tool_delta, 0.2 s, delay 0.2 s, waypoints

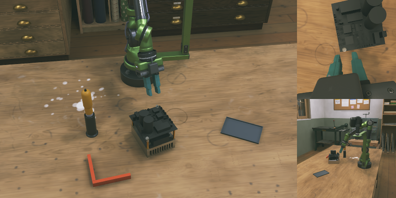R 20 908 1078, 16 92 -36, -90 -1 -43, 24. Camera 1070, 0 66 75, 100 0 0

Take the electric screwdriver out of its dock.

R512563452505482508531
